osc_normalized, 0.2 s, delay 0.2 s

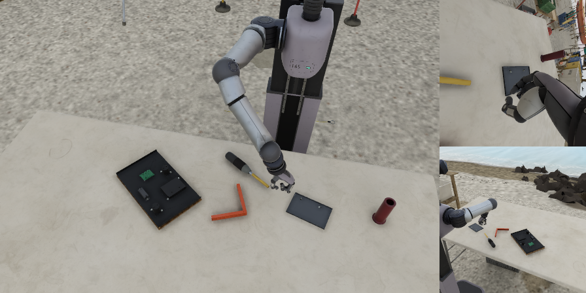R 506 -15 79, 25 -20 -95, -23 94 -25, 2, tips 15 28 91, 15 50 92, 5 36 62, -8 34 56. Base. Camera 1225 -63 1125, -64 -15 -76, -21 98 -1

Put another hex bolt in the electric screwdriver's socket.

[-0.042, 0.146, 0.047, 0.093, 0.101, -0.172, 0.95, 0.000, 0.000, 0.000, 0.000, 0.000, 0.000, 0.000, 0.000, 0.000, 0.000, 0.000, 0.000, 0.000, 0.000, 0.000]
